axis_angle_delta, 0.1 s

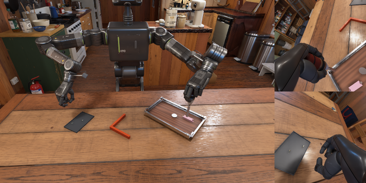R 442 -355 94, 0 0 -100, 86 -51 0, 4, tips 17 33 106, 18 61 108, 6 43 74, -10 40 66, -21 39 59. L 582 290 222, -1 0 -100, -61 79 1, 27, tips 14 -26 124, 23 -68 126, 5 -68 125, -10 -43 56, -22 -42 51. Base. Camera 1194 1 658, -84 5 -54, 5 100 0

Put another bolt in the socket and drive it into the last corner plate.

right position: 0.0 0.0 0.0; rotation: 0.02 0.12 -0.99 0.5; gripper: 0.5; thumb: 0.0 0.0 0.0; index: 0.0 0.0 -0.1; middle: 0.0 0.0 0.0; ring: 0.0 0.1 0.0; little: 0.0 0.0 0.0
left position: 0.0 0.0 0.1; rotation: -0.91 -0.34 0.23 0.1; gripper: 1.2; thumb: 0.3 -3.4 -1.4; index: -0.2 1.7 -0.5; middle: 0.0 1.7 -0.7; ring: 0.0 0.0 0.0; little: 0.0 0.0 0.1
base: 0.0 0.0 0.0
